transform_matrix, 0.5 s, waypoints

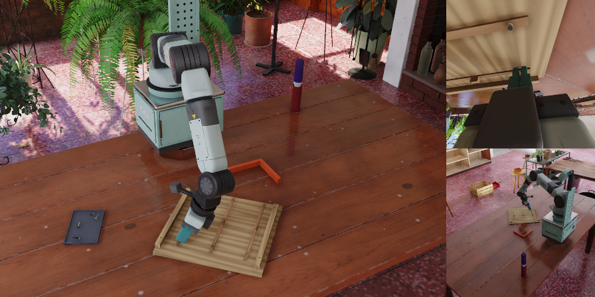R 486 -220 34, -29 -32 -90, 74 -68 0, 6. Camera 1553 -698 1068, -73 42 -54, 48 88 2
matrix: 0.612 0.737 -0.287 0.486 0.666 -0.676 -0.316 -0.220 -0.427 0.002 -0.904 0.034; gripper: 0.006

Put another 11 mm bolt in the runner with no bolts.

matrix: 0.612 0.737 -0.287 0.486 0.666 -0.676 -0.316 -0.220 -0.427 0.002 -0.904 0.031; gripper: 0.000
